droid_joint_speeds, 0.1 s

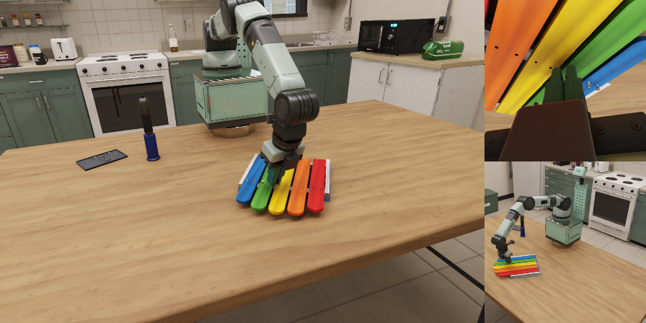R joints 6 73 11 60 -16 68 -3, 546 -51 52, -34 -7 -94, 19 -98 0, 6. Camera 1168 -337 431, -86 28 -43, 32 95 -4

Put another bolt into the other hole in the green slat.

[0.00, -0.02, 0.00, 0.05, 0.00, -0.04, 0.01, 1.00]
